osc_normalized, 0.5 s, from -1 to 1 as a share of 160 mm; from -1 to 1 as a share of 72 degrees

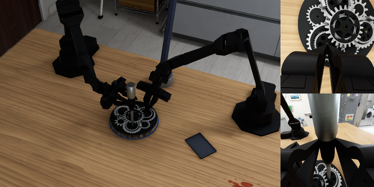R 349 9 180, 10 99 -13, 99 -10 -1, 29. L 244 27 44, 37 -16 -92, -4 -99 15, 0. Camera 1323 502 1231, -66 -31 -68, -41 91 -1

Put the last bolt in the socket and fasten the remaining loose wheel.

[0.000, 0.000, 0.002, 0.001, 0.001, -0.001, 0.45, 0.002, 0.002, 0.000, 0.000, 0.000, 0.000, 1.00]
